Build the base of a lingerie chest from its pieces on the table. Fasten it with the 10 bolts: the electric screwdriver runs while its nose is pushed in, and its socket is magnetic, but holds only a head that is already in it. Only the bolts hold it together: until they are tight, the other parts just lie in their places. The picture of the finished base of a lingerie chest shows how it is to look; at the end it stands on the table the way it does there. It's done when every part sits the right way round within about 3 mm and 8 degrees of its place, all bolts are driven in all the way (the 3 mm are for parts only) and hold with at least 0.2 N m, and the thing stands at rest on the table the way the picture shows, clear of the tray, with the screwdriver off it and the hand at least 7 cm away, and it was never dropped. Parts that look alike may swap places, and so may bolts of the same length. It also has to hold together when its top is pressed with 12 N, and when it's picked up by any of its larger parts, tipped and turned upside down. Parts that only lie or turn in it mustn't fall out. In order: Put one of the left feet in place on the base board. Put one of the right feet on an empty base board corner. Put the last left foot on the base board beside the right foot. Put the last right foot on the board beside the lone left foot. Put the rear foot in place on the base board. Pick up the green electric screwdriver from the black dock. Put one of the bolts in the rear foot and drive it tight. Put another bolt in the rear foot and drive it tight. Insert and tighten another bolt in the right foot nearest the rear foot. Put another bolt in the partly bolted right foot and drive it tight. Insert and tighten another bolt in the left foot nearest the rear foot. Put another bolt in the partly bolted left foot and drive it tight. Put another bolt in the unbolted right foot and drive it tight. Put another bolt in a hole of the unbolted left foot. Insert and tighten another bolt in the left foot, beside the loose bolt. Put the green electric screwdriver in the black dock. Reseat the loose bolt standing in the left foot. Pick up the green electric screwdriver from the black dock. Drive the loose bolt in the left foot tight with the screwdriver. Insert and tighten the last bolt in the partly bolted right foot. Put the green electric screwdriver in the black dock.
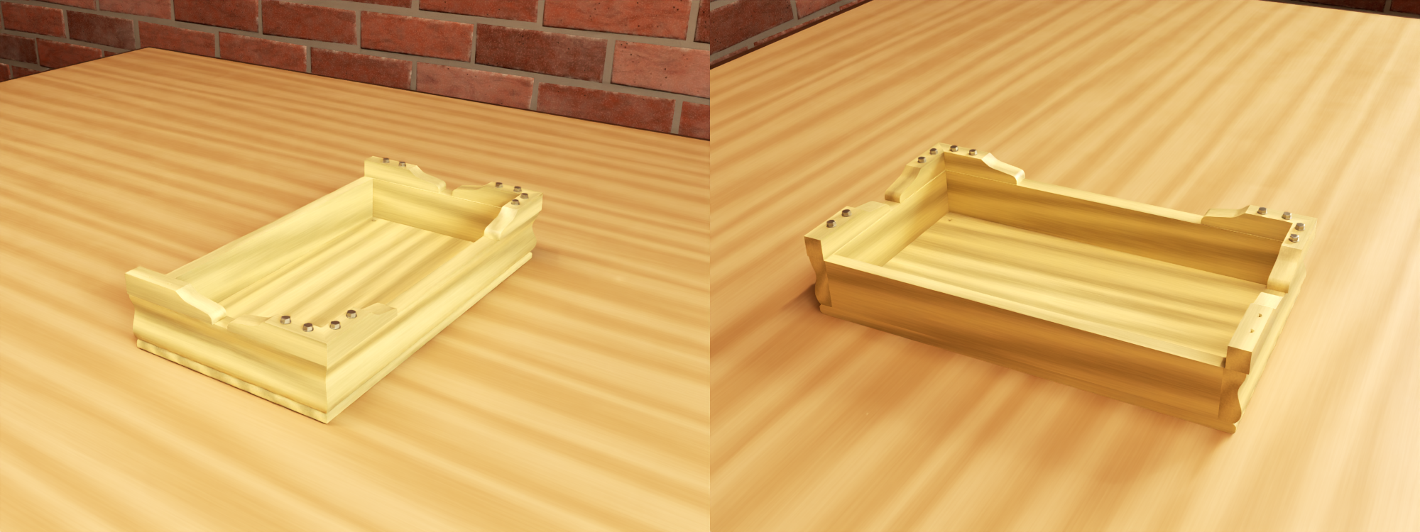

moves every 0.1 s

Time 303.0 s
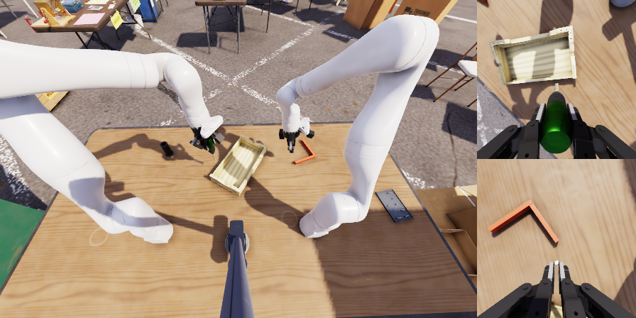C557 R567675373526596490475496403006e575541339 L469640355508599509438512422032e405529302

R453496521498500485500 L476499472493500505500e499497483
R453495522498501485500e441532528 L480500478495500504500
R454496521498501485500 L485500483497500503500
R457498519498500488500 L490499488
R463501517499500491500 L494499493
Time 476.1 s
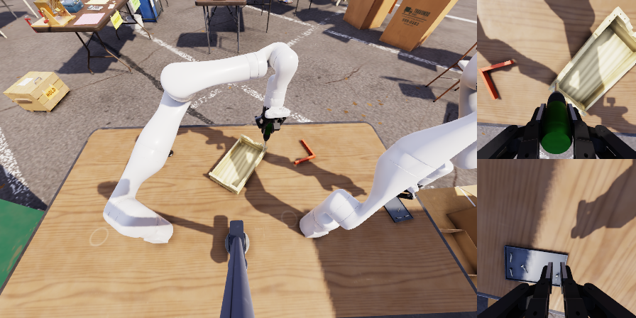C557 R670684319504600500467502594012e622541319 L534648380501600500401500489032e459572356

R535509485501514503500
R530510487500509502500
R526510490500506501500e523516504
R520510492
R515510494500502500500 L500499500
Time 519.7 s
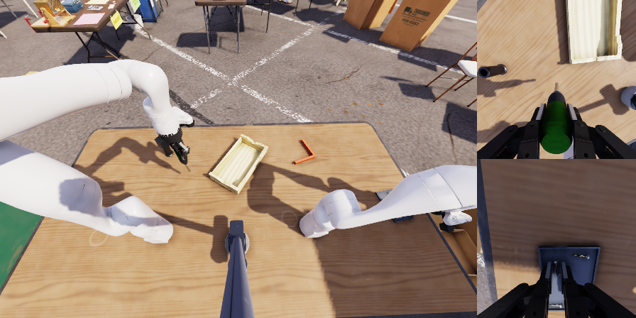C557 R693696300498599510402500482012e649553285 L442640342499600501578501438032e416527276

R500496499523500504500
R500496499526500505500e507522428
R501496498527500505500
R501497498526500504500
R501497498523501504500
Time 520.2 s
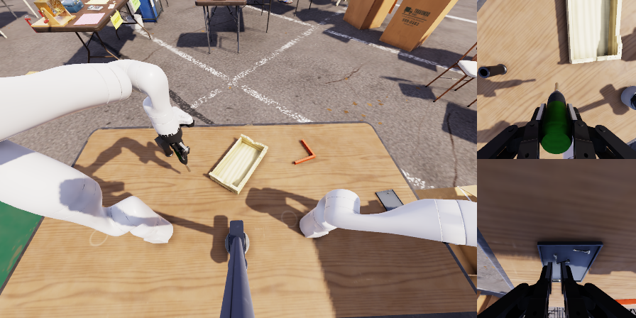C557 R693695300491588546402500482012e652564251 L442640342500600501578501438032e416527276

R501498498520501504500
R500499499516500503500
R500499499513500502500
R501498499510500502500
R500500498507500502500
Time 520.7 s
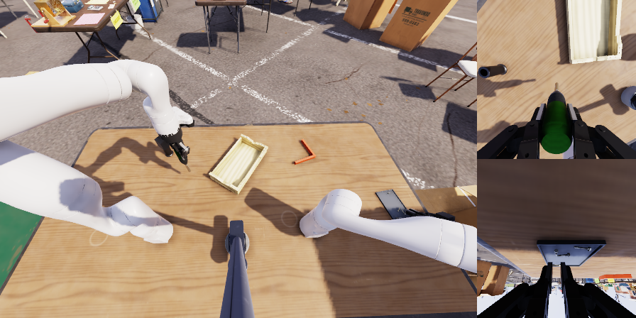C557 R693693299487570571402500482012e653578234 L442639342499600501578501438032e416527275

R500500500505500501500
R500500500504500500500
R500499500503500500500
hold
R501500499
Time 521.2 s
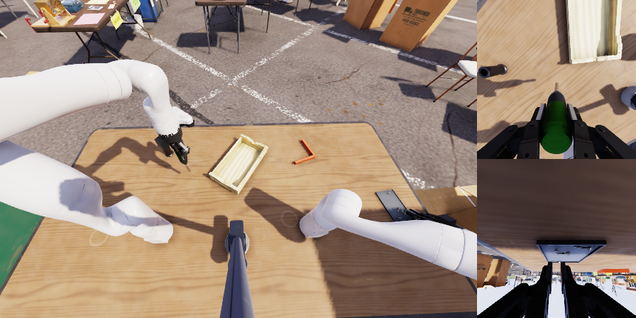C557 R693693298487565575402500482012e653582230 L442639342499600501578501438032e416527275

hold
hold
hold
R499500500501500500500
hold
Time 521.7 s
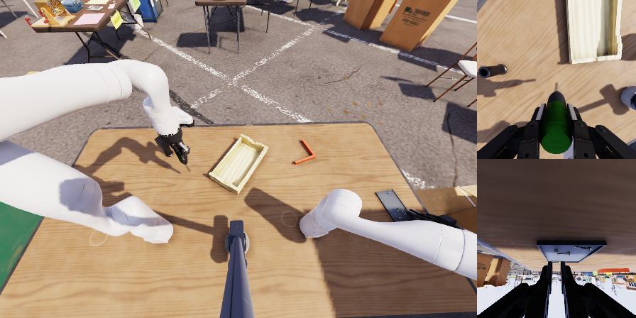C557 R693693298487564575402500482012e653582230 L442639342499600501578501438032e416527275

hold
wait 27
R500501500
R500503500
R500506500
R500508501
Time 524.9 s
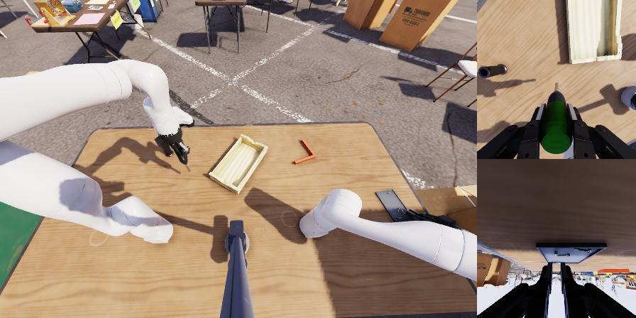C557 R693694298487564575402500482012e654583230 L442639342499600501578501438032e416527275

R500508501
R500507500
R500505500
R500504500
R500503500
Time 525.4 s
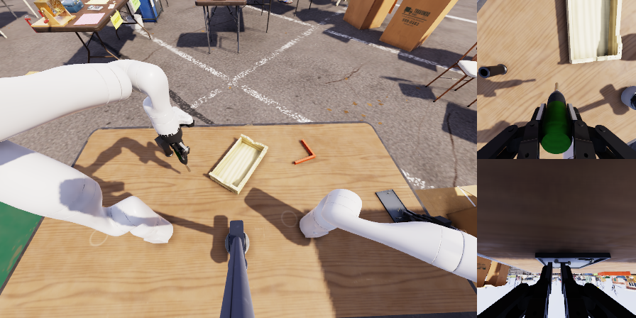C557 R693698298487564576402500482012e655586229 L442639342499600501578501438032e416527275

R500503500
R500502500
R500502500500500500487
hold
hold
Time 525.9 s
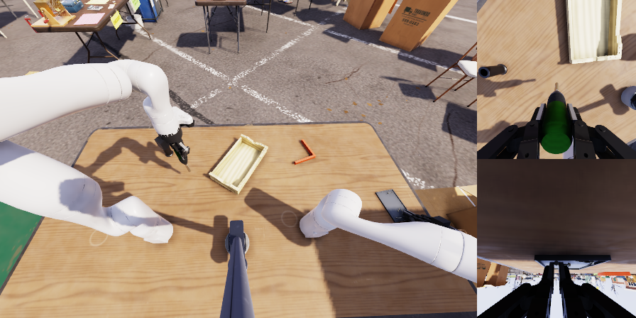C557 R693698298486564576402500482006e655586229 L442639342499600501578501438032e416527275

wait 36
R500501500
R500499501
R499495503
R498487506
R496481509
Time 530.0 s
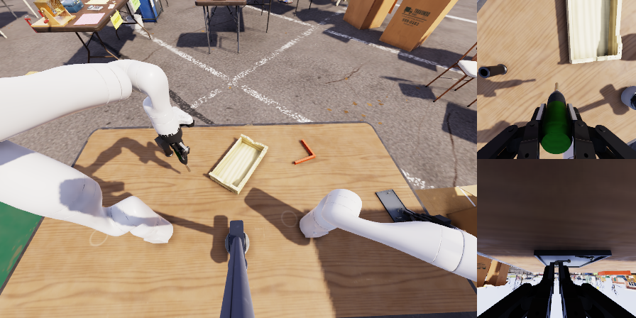C557 R693696300487564576402500482006e654584230 L442639342499600501578501438032e416527275

R488479513499500500500
R479478518498500501500
R470477522496501500500
R462477524494501500500
R457480524491500500500
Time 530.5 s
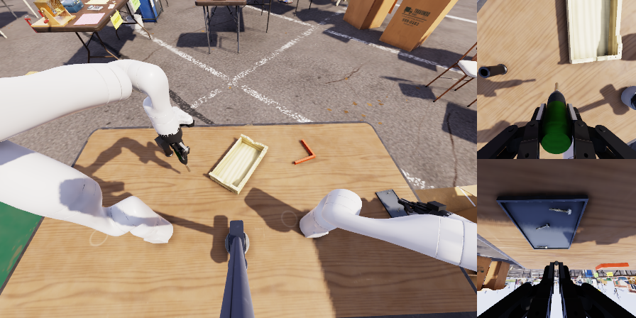C557 R681684310487568572401499483006e646567236 L442639342499600501578501438032e416527275

R456483523489500500500
R456485523489500500500
R456485523488501501500
R456486523488501501500
R456486523488500500500
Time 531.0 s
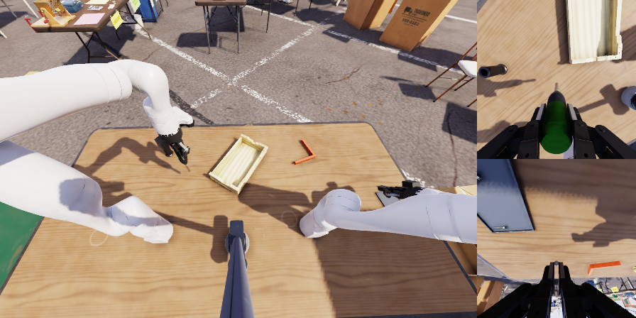C557 R660677321487580558401495485006e631545256 L442639342499600501578501438032e416527275

R456486523488500500500
R457485523488501500500
R460486521489501500500
R463488519491500500500
R466490518492500500500
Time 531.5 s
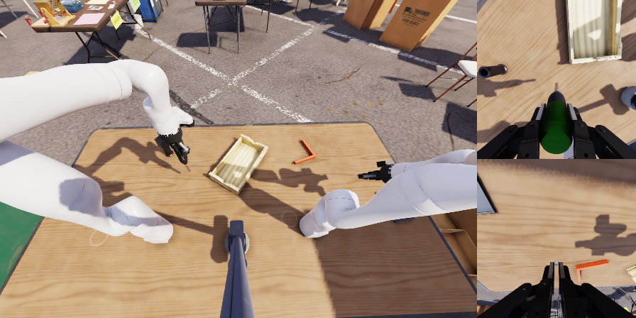C557 R636669333488591539401492487006e609531278 L442639342499600501578501438032e416527275

R469490516492500500500e465490524
R472490515492500500500
R473491514493501500500e470495515
R473492513493501500500
R474493511494500500500
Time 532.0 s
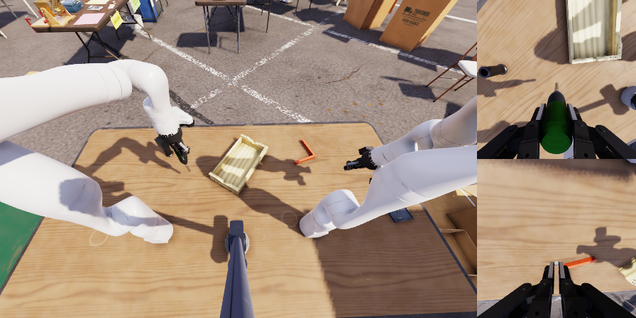C557 R621665341489596526401491490006e592527287 L442639342499600501578501438032e416527275

R475493511494500500500e483498504
R474494510494500501500
R471495509493501500500
R469496507493501500500
R469496506493500500500
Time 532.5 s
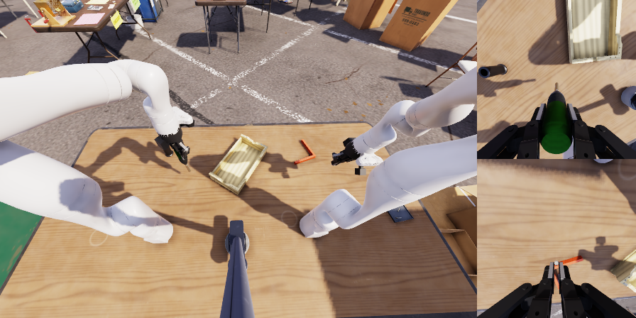C557 R606662346489598515401490492006e585527288 L442639342499600501578501438032e416527275

R468497504493500500500e495500504
R467498503492500500500
R463499502491501500500
R460500500491501500500e498500512
R460501499492501500500
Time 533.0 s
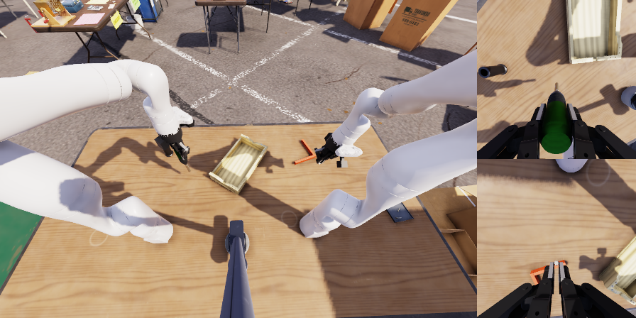C557 R589661347490599501401490494006e584527291 L442639342499600501578501438032e416527275

R455503496490501500500
R452505493489500499500
R453506492489501500500e497503529
R451506490488501500500
R450506490488501500500
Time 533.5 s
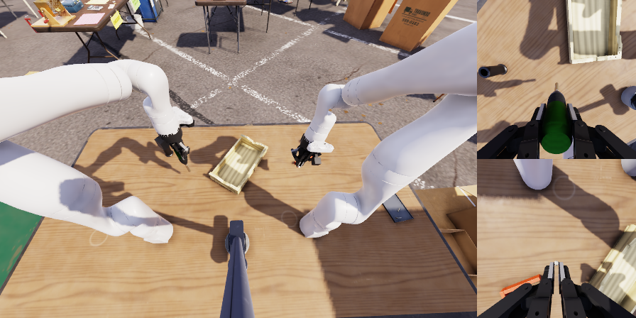C557 R565663344491598482400490499006e583528304 L442639342499600501578501438032e416527275

R448506489488501500500
R448506489489501500500
R448506488488501499500
R449506489488501499500
R449506489488501500500
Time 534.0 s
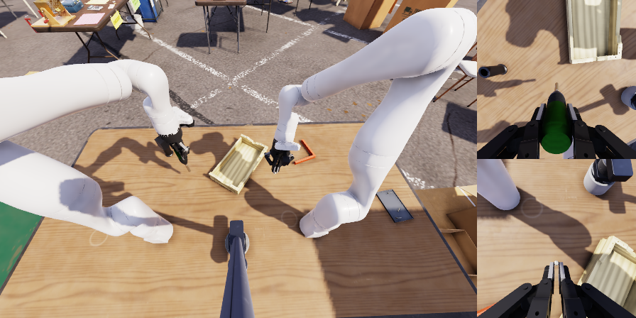C557 R538666338492592462400493502006e575534325 L442639342499600501578501438032e416527275

R448506489489501500500
R448506489489500499500
R451507490491500499500
R456509491493501500500
R462510492495501501500
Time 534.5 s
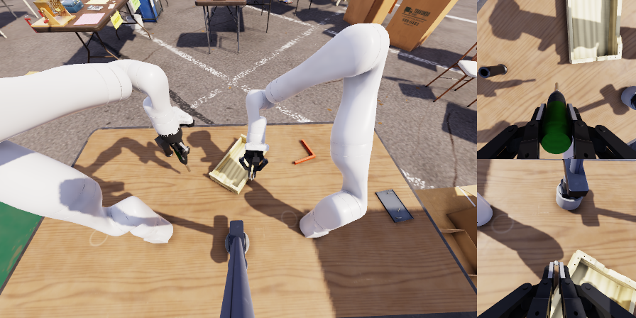C557 R512670333494584446400495504006e559545342 L442639342499600501578501438032e416527275

R469511495
R476511497
R484512497500501500500
R490511498
R496510500500500500500
